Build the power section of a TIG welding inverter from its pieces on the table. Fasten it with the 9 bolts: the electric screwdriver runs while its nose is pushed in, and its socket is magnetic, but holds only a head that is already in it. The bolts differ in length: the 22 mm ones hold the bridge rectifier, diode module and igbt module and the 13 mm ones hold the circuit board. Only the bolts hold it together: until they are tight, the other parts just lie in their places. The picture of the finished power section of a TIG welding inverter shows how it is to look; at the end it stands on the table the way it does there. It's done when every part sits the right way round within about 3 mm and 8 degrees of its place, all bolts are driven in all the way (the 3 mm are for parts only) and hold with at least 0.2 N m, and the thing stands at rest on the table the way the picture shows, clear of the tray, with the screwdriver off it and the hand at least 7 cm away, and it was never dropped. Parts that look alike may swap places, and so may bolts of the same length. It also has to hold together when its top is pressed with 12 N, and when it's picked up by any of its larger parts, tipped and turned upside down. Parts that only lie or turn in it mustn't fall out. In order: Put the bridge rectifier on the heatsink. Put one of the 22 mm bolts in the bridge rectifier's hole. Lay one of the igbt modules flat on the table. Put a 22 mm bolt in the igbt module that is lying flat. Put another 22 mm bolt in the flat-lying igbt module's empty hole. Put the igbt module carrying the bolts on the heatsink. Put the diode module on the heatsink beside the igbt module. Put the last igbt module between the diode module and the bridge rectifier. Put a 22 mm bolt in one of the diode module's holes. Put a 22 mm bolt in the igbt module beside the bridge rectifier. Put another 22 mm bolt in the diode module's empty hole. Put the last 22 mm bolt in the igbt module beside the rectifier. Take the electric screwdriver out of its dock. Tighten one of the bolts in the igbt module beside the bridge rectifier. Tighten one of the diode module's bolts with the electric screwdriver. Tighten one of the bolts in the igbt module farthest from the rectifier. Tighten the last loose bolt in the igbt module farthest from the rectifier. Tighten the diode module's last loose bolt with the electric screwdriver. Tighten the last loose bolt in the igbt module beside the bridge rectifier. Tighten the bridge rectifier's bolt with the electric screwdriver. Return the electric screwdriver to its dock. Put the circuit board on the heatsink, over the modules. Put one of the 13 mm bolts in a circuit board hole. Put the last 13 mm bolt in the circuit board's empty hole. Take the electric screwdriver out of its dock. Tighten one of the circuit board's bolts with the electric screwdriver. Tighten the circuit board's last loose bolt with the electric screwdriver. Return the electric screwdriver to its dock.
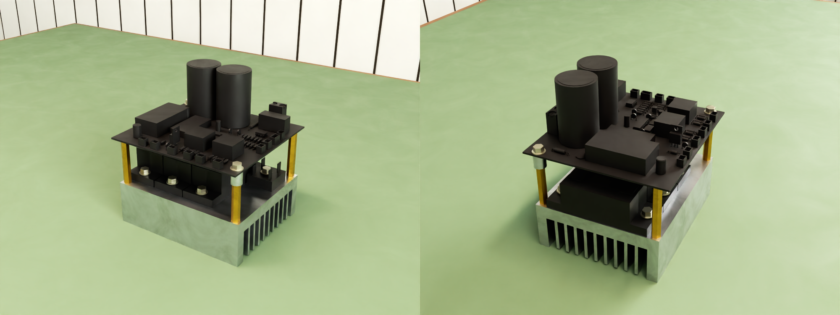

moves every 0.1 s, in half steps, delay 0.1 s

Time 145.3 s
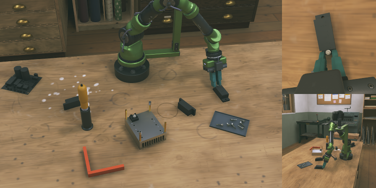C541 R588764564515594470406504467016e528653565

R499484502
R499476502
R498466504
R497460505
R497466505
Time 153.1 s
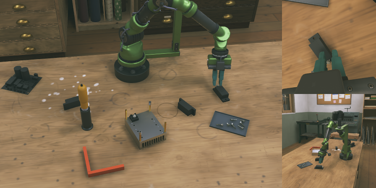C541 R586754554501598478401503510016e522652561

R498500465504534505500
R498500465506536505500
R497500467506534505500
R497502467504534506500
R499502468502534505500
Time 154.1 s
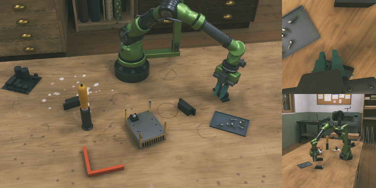C541 R584754535480598491428492568016e528660554

R498500465497534510500
R496502464497532510500
R495502466497532510500
R494500468497532510500
R497500467495534509500
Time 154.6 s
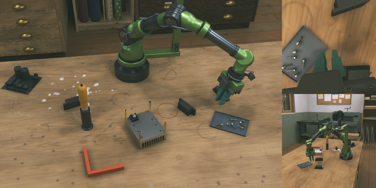C541 R583754525469595497454488588016e533667551

R497502467495534511500
R495500466494532512500
R494500463494532512500
R496500464494532512500
R495500466492532512500
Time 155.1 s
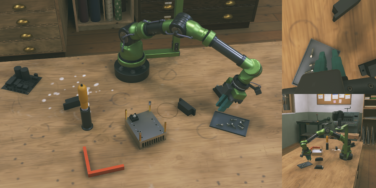C541 R582754516459591504485489598016e540676549

R497500467491532513500
R499502468491530513500
R498508470492526512500
R498512474493522510500
R499518479494516508500
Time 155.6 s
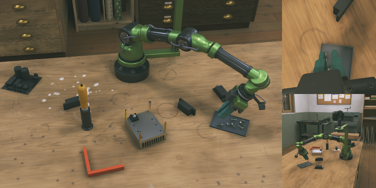C541 R581755507451587509514497599016e547690547

R502520487497510505500
R500518496
R500512500
R500504500
hold
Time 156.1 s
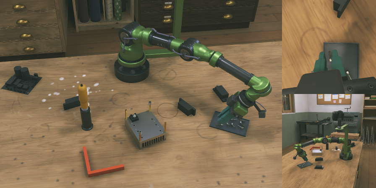C541 R581759505449585511520499598016e550702547

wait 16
R500504500
R500510500
R500516500
R500518500
R500518500500502500500
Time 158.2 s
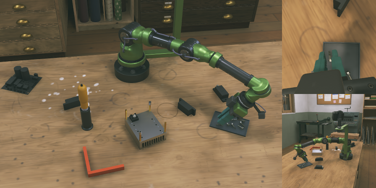C541 R581761505449585511520499598016e550703547

R500516500
R500512500
R500508500
hold
hold
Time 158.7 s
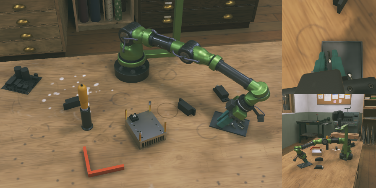C541 R581765505449585511521500598016e550705546

R500500500500500500484
hold
hold
hold
hold
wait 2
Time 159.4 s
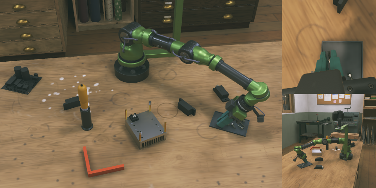C541 R581765505449585511521499598011e550705546

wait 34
R500498500
R500492500
R500486500500498500500
R501480503504496497500
R504478506509492496500
R505482512515486497500
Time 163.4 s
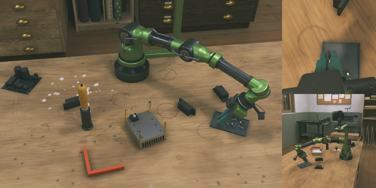C541 R582762505450586512519497598011e550702546

R507488517521480495500
R508496520524478492500
R508498520525476490500
R506500519525476490500
R507498522525476490500
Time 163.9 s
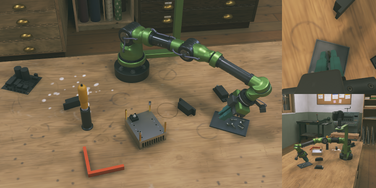C541 R583759510452586520498477597011e550702547

R507500522526476489500
R508500520526474489500
R506498519524476488500
R508498520524476488500
R508498520525476486500
